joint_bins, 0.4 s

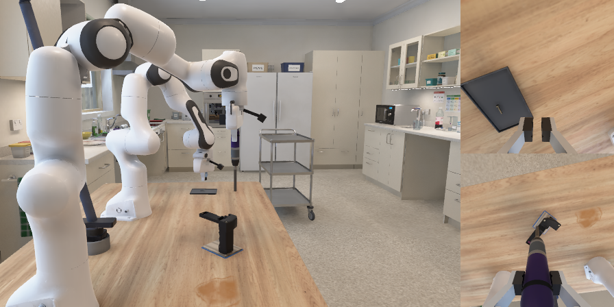R joints 12 4 30 106 -3 71 53, 496 20 391, 2 -1 -100, -18 -98 1, 30. L joints -68 9 24 149 3 30 111, 366 634 98, -3 -16 -99, -38 -91 16, 10. Camera 425 -1117 524, 5 99 -16, 100 -5 0

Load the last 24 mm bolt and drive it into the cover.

128 128 128 128 128 128 128 66 158 152 74 113 104 98 155 32
